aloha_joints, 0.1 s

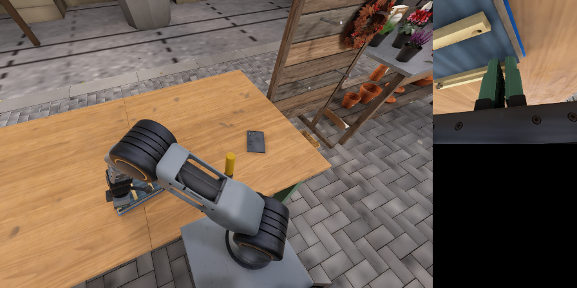R joints -45 51 97 40 24 -82, 390 402 45, -3 34 -94, -100 -3 2, 6. Torso joints 514. Base. Camera 9 138 773, 56 -23 -79, -38 -92 0
[-0.789, 0.890, 1.688, 0.703, 0.416, -1.437, 0.06, 0.514, 0.000, 0.000, 0.000]

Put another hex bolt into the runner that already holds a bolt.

[-0.789, 0.894, 1.686, 0.704, 0.415, -1.439, 0.00, 0.514, 0.000, 0.000, 0.000]
